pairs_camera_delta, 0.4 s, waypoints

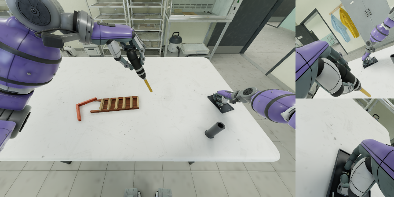R 480 28 694, -1 62 79, -14 -78 61, 5, tips 18 33 106, 18 62 108, 6 44 74, -10 40 66. L -37 -118 322, 40 50 76, -85 52 10, 22, tips 15 -25 124, 24 -62 125, 6 -61 125, -10 -43 56. Base. Head 0 50. Camera 1308, 0 -64 -77

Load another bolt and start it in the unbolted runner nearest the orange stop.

R: position x=+0 y=+2 z=+2 rotation rx=+0.4 ry=+0.4 rz=-0.4 grip=-5 thumb thumb_x=+0 thumb_y=+7 thumb_z=-3 index index_x=+1 index_y=-5 index_z=-2 middle middle_x=+0 middle_y=+0 middle_z=-3 ring ring_x=+0 ring_y=+0 ring_z=-3 | L: position x=+0 y=-1 z=+0 grip=-15 thumb thumb_x=+1 thumb_y=-22 thumb_z=-6 index index_x=-2 index_y=+9 index_z=-3 middle middle_x=-1 middle_y=+12 middle_z=-6 ring ring_x=+0 ring_y=+0 ring_z=+0 | head pan=+0.0 tilt=-0.8
